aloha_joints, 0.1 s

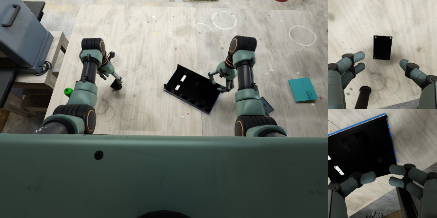R joints 22 6 75 13 -107 135, 493 -248 143, -17 12 -98, -70 -71 4, 21, tips 0 -19 130, 12 19 131, -12 18 131. L joints 27 5 61 5 -88 62, 555 285 99, 0 -1 -100, -43 -90 1, 63, tips 0 41 145, 12 -40 146, -12 -40 146. Torso joints 855. Base. Camera 103 9 831, 36 0 -93, 1 -100 1
[0.472, 0.088, 1.066, 0.080, -1.535, 1.087, 0.50, 0.000, 0.041, 0.145, 0.012, -0.040, 0.146, -0.012, -0.040, 0.146, 0.388, 0.102, 1.305, 0.223, -1.870, 2.352, 0.16, 0.000, -0.019, 0.130, 0.012, 0.019, 0.131, -0.012, 0.018, 0.131, 0.855, 0.000, 0.000, 0.000]

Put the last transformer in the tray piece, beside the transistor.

[0.479, 0.087, 1.055, 0.081, -1.532, 1.086, 0.50, 0.000, 0.040, 0.145, 0.012, -0.039, 0.146, -0.012, -0.039, 0.146, 0.393, 0.100, 1.297, 0.220, -1.869, 2.352, 0.16, 0.000, -0.019, 0.130, 0.012, 0.019, 0.131, -0.012, 0.018, 0.130, 0.855, 0.000, 0.000, 0.000]
